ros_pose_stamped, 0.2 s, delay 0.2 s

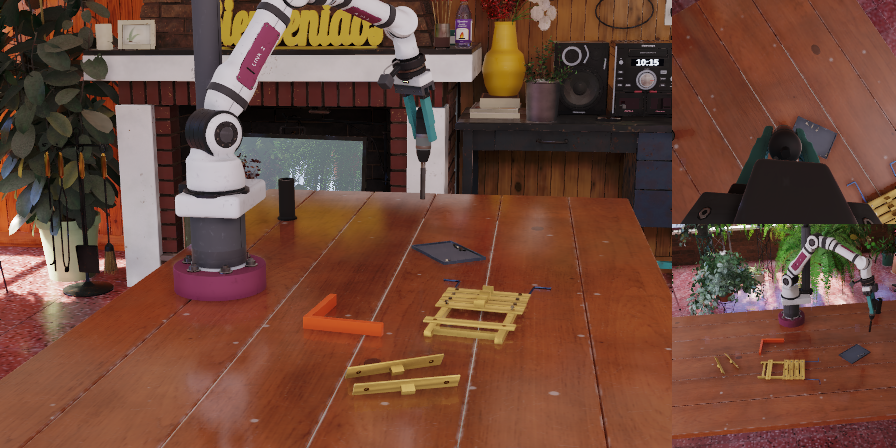R 333 396 237, 18 25 -95, 79 -61 -2, 33. Camera 556 -1611 514, -20 95 -23, 98 20 -1
pose: {position: {x: 0.3325, y: 0.3960, z: 0.2367}, orientation: {x: -0.887, y: -0.434, z: -0.136, w: 0.076}}
gripper: {position: 0.0326}

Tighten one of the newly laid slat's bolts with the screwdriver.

pose: {position: {x: 0.3815, y: 0.3270, z: 0.2285}, orientation: {x: -0.927, y: -0.342, z: -0.145, w: 0.060}}
gripper: {position: 0.0000}
